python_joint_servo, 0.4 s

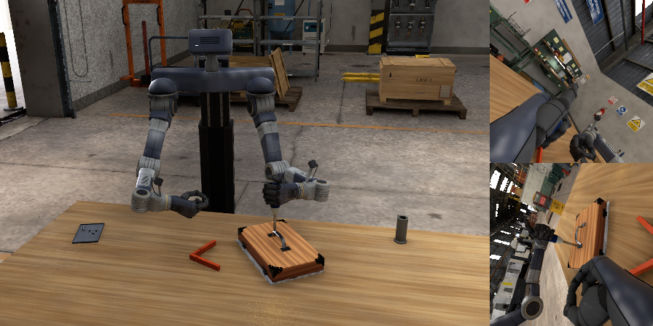R joints 8 50 -22 37 94 -99 16, 512 1 182, -75 66 6, 58 70 -41, 0, tips 17 40 106, 19 50 107, 7 45 62, -10 43 56, -22 42 51. L joints 24 39 5 53 96 -95 -1, 558 196 245, -25 -96 8, -96 24 -15, 0, tips 64 -96 80, 22 -39 75, 5 -37 75, -11 -35 74, -29 -46 76. Torso joints 552. Base. Camera 2188 179 946, -93 -2 -35, -2 100 -1
right.servo_j([0.145, 0.879, -0.379, 0.651, 1.649, -1.728, 0.274])
right.gripper.move(0.000)
right.move_thumb(0.017, 0.040, 0.106)
right.move_index(0.019, 0.050, 0.107)
right.move_middle(0.007, 0.045, 0.062)
right.move_ring(-0.010, 0.043, 0.056)
right.move_little(-0.022, 0.042, 0.051)
left.servo_j([0.421, 0.680, 0.090, 0.933, 1.673, -1.666, -0.019])
left.gripper.move(0.000)
left.move_thumb(0.064, -0.096, 0.080)
left.move_index(0.022, -0.039, 0.075)
left.move_middle(0.005, -0.037, 0.075)
left.move_ring(-0.011, -0.035, 0.074)
left.move_little(-0.029, -0.046, 0.076)
torso.move(0.552)
base.move(0.000, 0.000, 0.000)

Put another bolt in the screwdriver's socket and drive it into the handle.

right.servo_j([0.144, 0.881, -0.379, 0.648, 1.649, -1.728, 0.274])
right.move_thumb(0.017, 0.043, 0.104)
right.move_index(0.020, 0.047, 0.105)
right.move_ring(-0.010, 0.044, 0.055)
right.move_little(-0.021, 0.042, 0.050)
left.servo_j([0.422, 0.681, 0.091, 0.918, 1.672, -1.669, -0.028])
left.move_index(0.022, -0.040, 0.071)
left.move_middle(0.005, -0.040, 0.069)
left.move_ring(-0.011, -0.037, 0.067)
left.move_little(-0.029, -0.046, 0.074)
